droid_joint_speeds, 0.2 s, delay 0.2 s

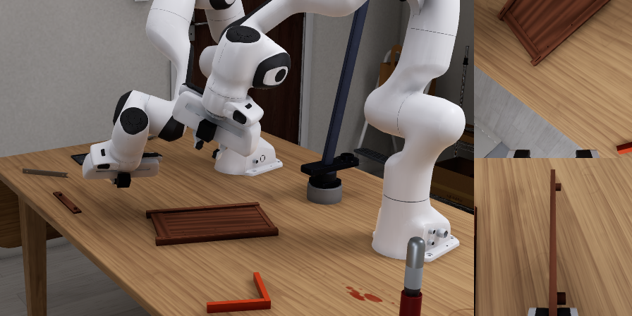R joints 26 27 -3 124 -36 60 -24, 525 -252 79, -13 -63 -77, -96 26 -5, 5. L joints -5 -12 22 142 33 43 23, 511 185 282, 8 -34 -94, -48 81 -34, 34. Camera 1359 1529 774, -54 -78 -31, -83 56 2

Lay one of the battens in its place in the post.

[0.23, -0.29, -0.02, 0.43, -1.03, -0.49, 0.28, 1.00, 0.15, 0.02, -0.12, 0.13, 1.09, -0.06, 0.03, 0.57]
